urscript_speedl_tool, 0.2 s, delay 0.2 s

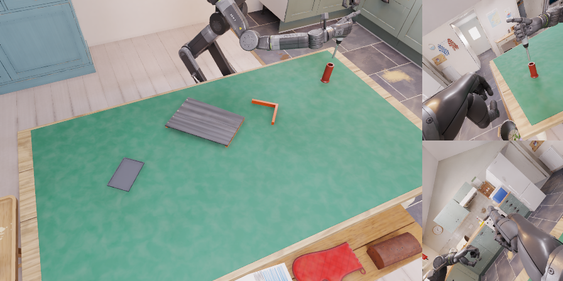R 652 741 1410, 38 -5 93, 92 -9 -38, 0, tips 63 96 79, 22 36 66, 5 35 67, -12 32 64, -28 40 71. L 761 826 1657, -8 93 -36, -37 31 88, 4, tips 17 -33 106, 18 -61 108, 6 -43 74, -10 -41 66, -21 -39 59. Base. Camera 1826, 0 76 65, 100 -1 0

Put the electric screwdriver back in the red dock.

speedl(in_tool([-0.001, 0.002, 0.002, 0.00, 0.00, 0.00]), a=5) # right
rq_move(255) # right
set_thumb([0.000, 0.000, 0.000]) # right
set_index([0.000, 0.000, 0.000]) # right
set_middle([0.000, 0.000, 0.000]) # right
set_ring([0.000, 0.000, 0.000]) # right
set_little([0.000, 0.000, 0.000]) # right
speedl(in_tool([-0.003, 0.001, 0.000, 0.00, 0.00, 0.00]), a=5) # left
rq_move(246) # left
set_thumb([0.000, 0.000, 0.000]) # left
set_index([0.000, 0.000, 0.000]) # left
set_middle([0.000, 0.000, 0.000]) # left
set_ring([0.000, 0.000, 0.000]) # left
set_little([0.000, 0.000, 0.000]) # left
set_base([0.000, 0.000, 0.00])
